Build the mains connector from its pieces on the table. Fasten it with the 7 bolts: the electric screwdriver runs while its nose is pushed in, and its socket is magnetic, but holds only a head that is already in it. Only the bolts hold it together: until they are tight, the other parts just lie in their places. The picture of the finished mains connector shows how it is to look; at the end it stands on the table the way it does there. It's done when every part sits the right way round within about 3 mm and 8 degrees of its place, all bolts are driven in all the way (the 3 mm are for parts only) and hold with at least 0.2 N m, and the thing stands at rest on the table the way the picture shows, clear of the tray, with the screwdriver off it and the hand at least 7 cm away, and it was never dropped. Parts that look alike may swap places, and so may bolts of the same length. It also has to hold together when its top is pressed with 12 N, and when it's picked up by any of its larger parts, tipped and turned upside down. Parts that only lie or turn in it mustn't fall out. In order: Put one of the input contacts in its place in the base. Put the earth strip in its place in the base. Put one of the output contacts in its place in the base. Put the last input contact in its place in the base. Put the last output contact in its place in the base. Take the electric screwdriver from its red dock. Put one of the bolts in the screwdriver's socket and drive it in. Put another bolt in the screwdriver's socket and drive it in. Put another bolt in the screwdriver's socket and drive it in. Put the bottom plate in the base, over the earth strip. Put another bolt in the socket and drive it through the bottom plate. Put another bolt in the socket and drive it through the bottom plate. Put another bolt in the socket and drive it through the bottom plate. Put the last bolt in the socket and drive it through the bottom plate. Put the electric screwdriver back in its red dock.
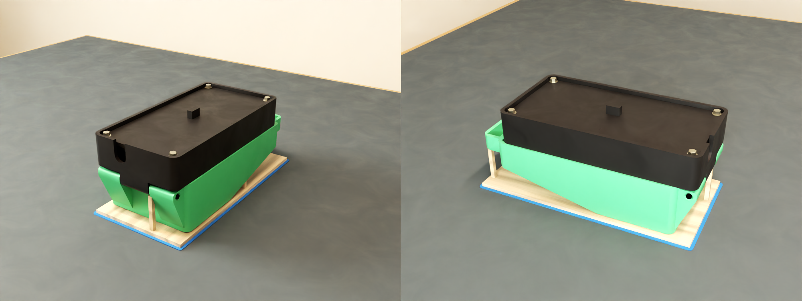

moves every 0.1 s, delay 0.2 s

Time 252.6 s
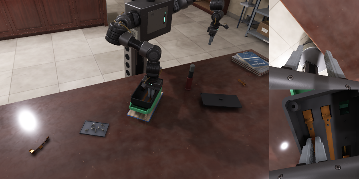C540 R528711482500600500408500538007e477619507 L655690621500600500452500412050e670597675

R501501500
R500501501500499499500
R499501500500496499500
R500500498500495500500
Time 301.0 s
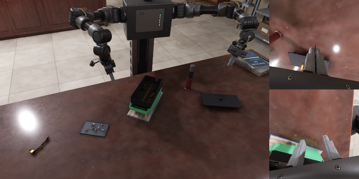C540 R470692507522597514472492596040e419612546 L661690541469593480591523465001e679621617

R530494505510515493500 L462471492488526494500e495484496
R531494505511515493500 L461471492488527494500
R531493506512514494500 L460473492488527493500
R531492506513514494500 L459476491488526493500
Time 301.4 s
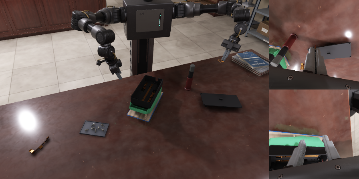C540 R483690509534592522491480598040e422616543 L646678538469592475573507432001e677615616

R532492506513514494500 L458480490487526493500
R531492505513514495500e507509495 L456484490487526492500e489487487
R530492505514513495500 L455488490487527492500
R530491505514512495500 L454493490487526491500
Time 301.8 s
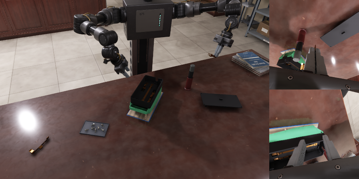C540 R496687512546584530507463593040e425620541 L630669535468590471544487411001e674610611

R531491505514512495500 L454498490488526491500
R532492505514511496500 L453503491488525491500
R531493506514511496500 L454508491488524492500e483495477
R533493506514510496500 L453511491488524491500
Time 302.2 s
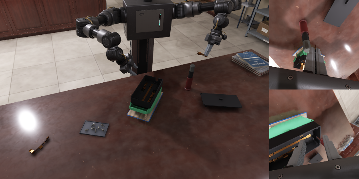C540 R508684513556574536520445581040e429625538 L612667531469589468506468405001e668607603

R533492505514510497500 L453514491488524491500
R533492504514509497500 L453514491488523491500
R533492504514508497500 L454515491489522491500
R534493504513507497500 L453513491489521491500
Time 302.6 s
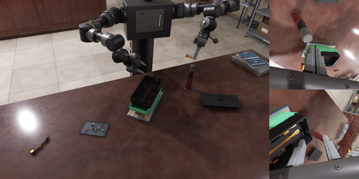C540 R521681516564564542527430566040e434632536 L593672527468588464471455416001e660606592

R532494505511506498500 L452513491490519491500e466499470
R529497505509505498500 L451514490491518492500
R524499506507504499500e511510497 L452515490492516493500
R520500505505503499500 L457513492493514494500
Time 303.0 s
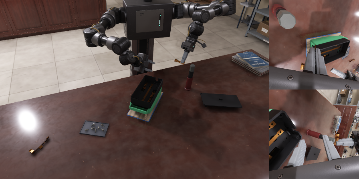C540 R534678517570555546530419550040e441638534 L574677523469586460444449435001e646607579

R517502506504502499500 L463511495494511495500
R514504507 L472508496495508496500
R510504506 L481505497497504498500
hold
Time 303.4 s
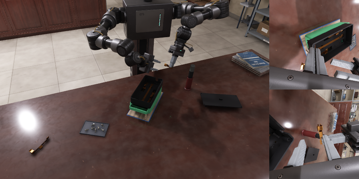C540 R542679519572550547531415543040e445641533 L557683520468585459429450451001e634608571

hold
R500500500 L501499500
hold
hold
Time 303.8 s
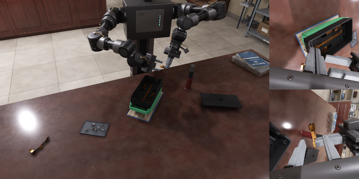C540 R543679520573550547531415543040e445642533 L554684520468585458427450453001e632609570

hold
L500500500
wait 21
R503502502500500500482
R508507507
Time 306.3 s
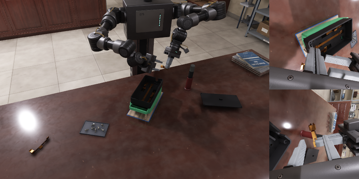C540 R543680520573550547531415543040e445642533 L554684519468585458427450453001e632609570

R512510510501501500500
R512509510
R509506507
R507505506501500500500
